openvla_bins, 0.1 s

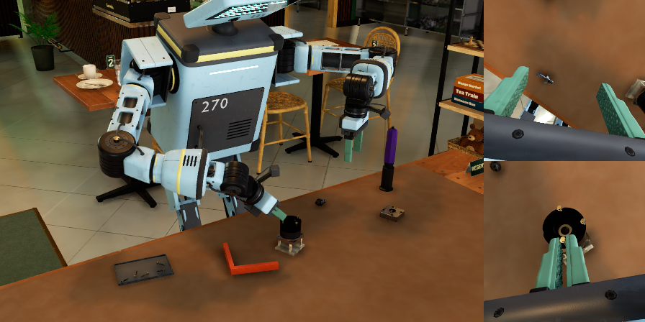R 106 150 1511, 60 50 63, 53 34 -78, 6. L 338 -26 1652, 1 92 40, -48 36 -80, 80. Camera 870, -1 -91 -40

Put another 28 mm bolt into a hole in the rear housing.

128 128 127 128 128 128 11 128 128 128 128 128 128 187
